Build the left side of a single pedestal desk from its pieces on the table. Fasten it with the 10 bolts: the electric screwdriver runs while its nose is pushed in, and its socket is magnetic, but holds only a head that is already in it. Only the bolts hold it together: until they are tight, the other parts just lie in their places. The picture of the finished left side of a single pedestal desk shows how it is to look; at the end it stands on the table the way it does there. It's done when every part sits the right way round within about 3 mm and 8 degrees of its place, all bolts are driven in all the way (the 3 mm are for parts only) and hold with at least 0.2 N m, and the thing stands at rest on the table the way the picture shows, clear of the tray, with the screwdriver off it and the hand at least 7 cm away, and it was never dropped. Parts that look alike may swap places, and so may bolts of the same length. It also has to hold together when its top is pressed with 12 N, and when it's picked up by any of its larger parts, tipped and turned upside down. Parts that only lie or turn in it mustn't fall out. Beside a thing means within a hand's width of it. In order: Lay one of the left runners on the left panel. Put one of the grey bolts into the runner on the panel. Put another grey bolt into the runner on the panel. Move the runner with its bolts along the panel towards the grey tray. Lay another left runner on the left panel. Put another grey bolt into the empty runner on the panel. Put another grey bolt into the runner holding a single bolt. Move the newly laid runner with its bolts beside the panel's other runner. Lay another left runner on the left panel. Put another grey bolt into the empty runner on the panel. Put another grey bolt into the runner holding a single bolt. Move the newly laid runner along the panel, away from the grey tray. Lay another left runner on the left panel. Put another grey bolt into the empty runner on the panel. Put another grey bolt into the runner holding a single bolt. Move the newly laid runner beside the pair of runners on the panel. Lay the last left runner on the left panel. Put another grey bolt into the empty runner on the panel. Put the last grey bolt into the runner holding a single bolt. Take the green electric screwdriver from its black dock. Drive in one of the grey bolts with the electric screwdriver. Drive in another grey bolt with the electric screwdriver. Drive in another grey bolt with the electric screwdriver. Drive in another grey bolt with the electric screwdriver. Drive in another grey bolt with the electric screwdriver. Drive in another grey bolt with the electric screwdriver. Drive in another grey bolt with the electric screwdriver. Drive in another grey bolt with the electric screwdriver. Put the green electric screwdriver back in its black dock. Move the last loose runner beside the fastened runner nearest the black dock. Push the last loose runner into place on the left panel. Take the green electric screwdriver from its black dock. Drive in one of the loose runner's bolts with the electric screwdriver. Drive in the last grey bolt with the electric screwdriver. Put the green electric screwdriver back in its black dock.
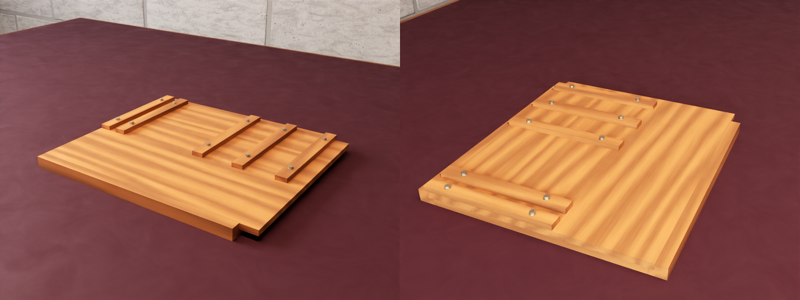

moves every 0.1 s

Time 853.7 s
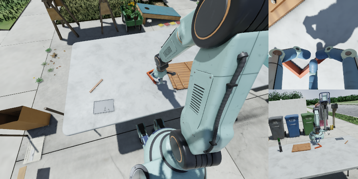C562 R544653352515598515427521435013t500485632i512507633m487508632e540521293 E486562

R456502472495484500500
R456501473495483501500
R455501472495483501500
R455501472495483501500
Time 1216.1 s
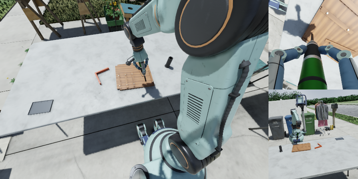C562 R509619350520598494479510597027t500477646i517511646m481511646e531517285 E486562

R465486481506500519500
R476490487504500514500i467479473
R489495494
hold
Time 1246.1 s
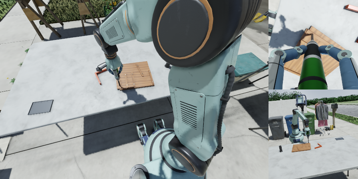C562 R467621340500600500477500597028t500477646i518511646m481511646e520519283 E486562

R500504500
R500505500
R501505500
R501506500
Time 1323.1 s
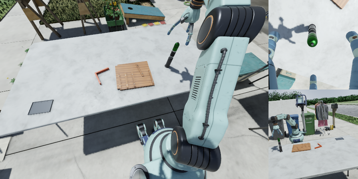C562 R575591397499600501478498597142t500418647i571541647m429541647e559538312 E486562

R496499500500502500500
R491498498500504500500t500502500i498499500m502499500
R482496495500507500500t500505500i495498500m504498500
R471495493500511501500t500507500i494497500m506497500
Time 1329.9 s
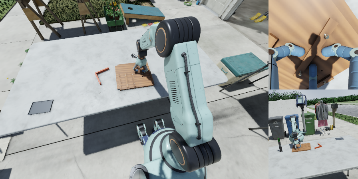C562 R511661382500600500593500538039t500472633i524513632m476514632e529545315 E486562

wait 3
Ri501501501m500501501
hold
hold
Rt500499500
hold
hold
Rt500505501i497498501m504498501
Rt500505500i496498500
Rt500510500i491495500m509495500
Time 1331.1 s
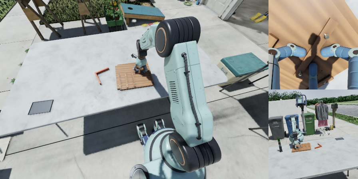C562 R511661382500600500593500538032t500476633i521512632m478512632e529545315 E486562

Rt500510500i490495500
R500502500t500498499i500500499m501499499
Rt500498499i499499498m502499498
hold
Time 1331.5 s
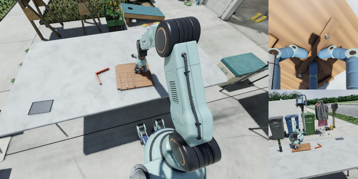C562 R511661382499600500593500538023t500479631i516510631m483510631e529545315 E486562

Rt500502500i497498499m503498499
R500500500m502498500
hold
Ri499499500m501499500
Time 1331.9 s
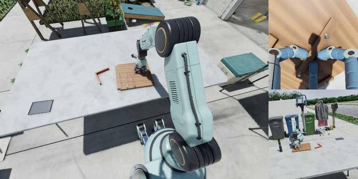C562 R511661382499600500593500538020t500480631i514509631m485509631e529545315 E486562

Rt500502500
R500500500m502499500
R500499500i499499500
hold
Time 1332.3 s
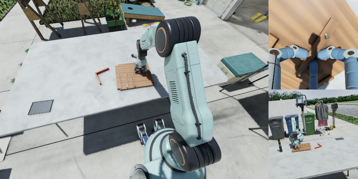C562 R511661382499600500593500538019t500481632i514509631m486509631e529545315 E486562

Rt500503499i498498499
Rm501498499
hold
hold
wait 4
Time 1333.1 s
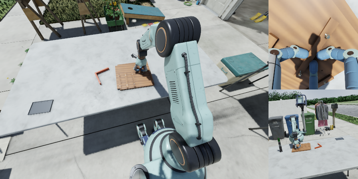C562 R511661382500600500593500538018t500481632i513509631m486509631e529545315 E486562

hold
hold
R500499500
hold
R500498500i499498500
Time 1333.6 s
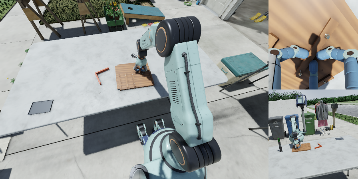C562 R511660382500600500593500538018t500481632i513509631m486509631e529545315 E486562

R500498500
R500498500
R500497500
R500496500
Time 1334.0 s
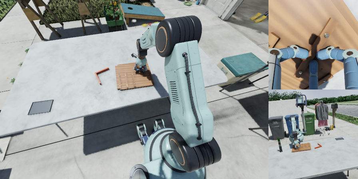C562 R511659382500600500593500538017t500481632i513509632m487509631e529544315 E486562

R500495500
R500493500
R500489500
R500487500
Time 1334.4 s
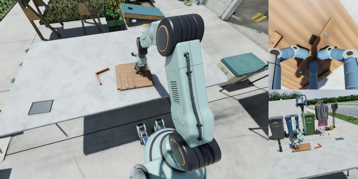C562 R511656382500600500593500538017t500481632i513509632m487509631e529543313 E486562

R500490500
R500494500
hold
R500499500
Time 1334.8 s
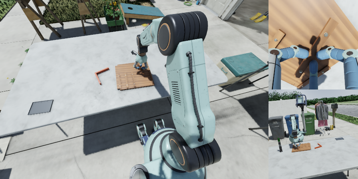C562 R511653382500600500593500538017t500481632i513509632m487509631e530541312 E486562

hold
hold
hold
hold
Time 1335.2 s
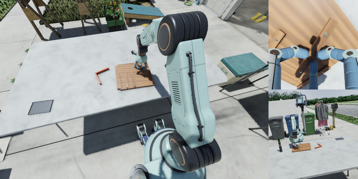C562 R511653382500600500593500538017t500481632i513509632m487509631e530541312 E486562

hold
hold
hold
hold
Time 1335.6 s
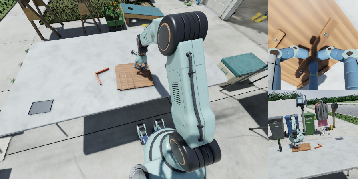C562 R511653382500600500593500538017t500481632i513509632m487509631e530541312 E486562

hold
hold
hold
hold
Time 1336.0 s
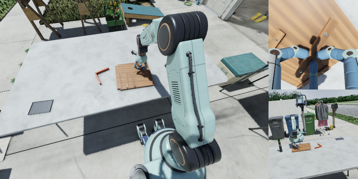C562 R511653382500600500593500538017t500481632i513509632m487509631e530541312 E486562

hold
hold
hold
hold
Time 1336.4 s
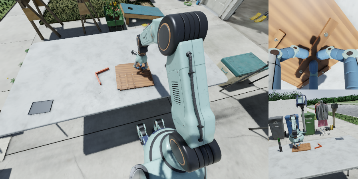C562 R511653382500600500593500538017t500481632i513509632m487509631e530541312 E486562

hold
hold
hold
hold
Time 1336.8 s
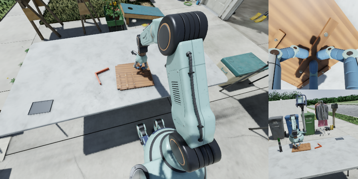C562 R511653382500600500593500538017t500481632i513509632m487509631e530541312 E486562

hold
hold
hold
hold
hold
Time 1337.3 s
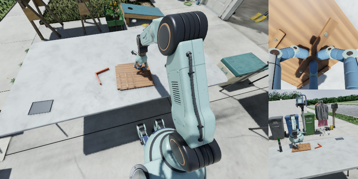C562 R511653382500600500593500538017t500481632i513509632m487509631e530541312 E486562

hold
hold
hold
hold
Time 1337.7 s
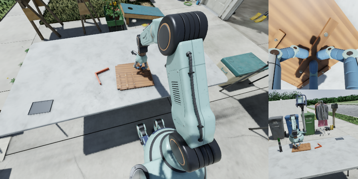C562 R511653382500600500593500538017t500481632i513509632m487509631e530541312 E486562

hold
hold
hold
hold
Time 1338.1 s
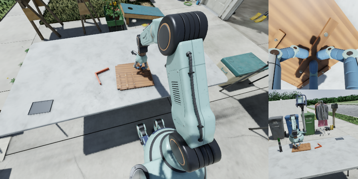C562 R511653382500600500593500538017t500481632i513509632m487509631e530541312 E486562

hold
R501500500
R502500498500500499500
R504500496500501499500
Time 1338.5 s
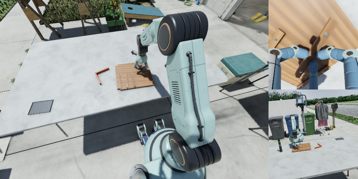C562 R511653382500600500593500538017t500481632i513509632m487509631e530541312 E486562

R506500494500502499500
R510500492501503498500
R513501488501504497500
R515500485501505497500
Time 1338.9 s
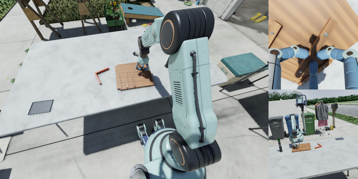C562 R515653378503600501594497534017t500481632i513509632m487509631e531538310 E486562

R516499483501506497500
R517500483501506496500
R518500483501506496500
R518501483501506496500
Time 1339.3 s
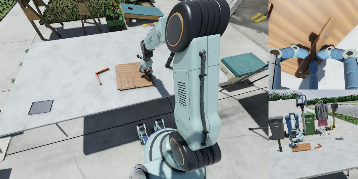C562 R523653371508600503596492525017t500481632i513509632m487509631e533533306 E486562

R517502484501505496500
R515503485501505497500
R512505487501504498500
R509506491501503498500
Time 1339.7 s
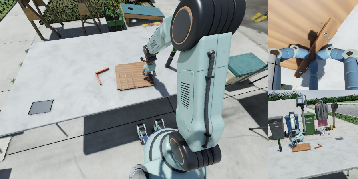C562 R530654364512599504598487518017t500481632i513509632m487509631e535529303 E486562

R507507494500502498500
R504506496500501499500
R502505498500501499500
R501504499
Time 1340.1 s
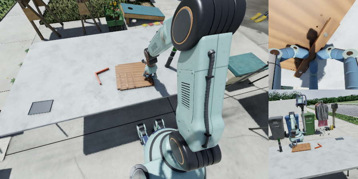C562 R532657362514599504598485515017t500481632i513509632m487509631e535530303 E486562

hold
hold
hold
hold
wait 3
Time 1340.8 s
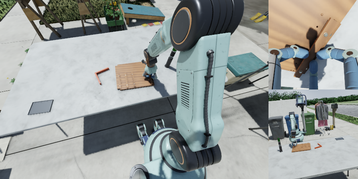C562 R532657362515599504598485515017t500481632i513509632m487509631e535530304 E486562

hold
hold
hold
hold
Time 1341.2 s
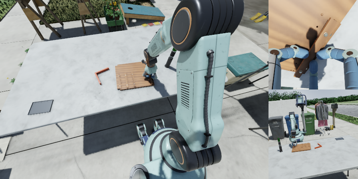C562 R532657362515599504598485515017t500481632i513509632m487509631e535530304 E486562

hold
hold
hold
hold
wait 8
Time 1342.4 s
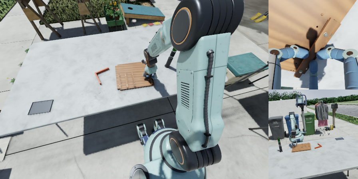C562 R532657362515599504598485515017t500481632i513509632m487509631e535530304 E486562

hold
hold
hold
hold
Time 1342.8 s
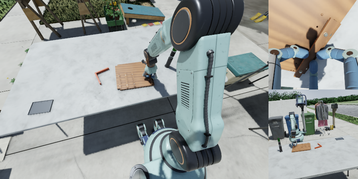C562 R532657362515599504598485515017t500481632i513509632m487509631e535530304 E486562

hold
hold
hold
hold
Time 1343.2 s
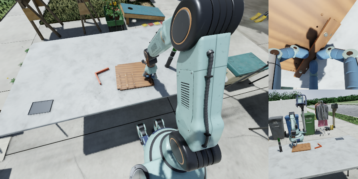C562 R532657362515599504598485515017t500481632i513509632m487509631e535530304 E486562

hold
hold
hold
hold
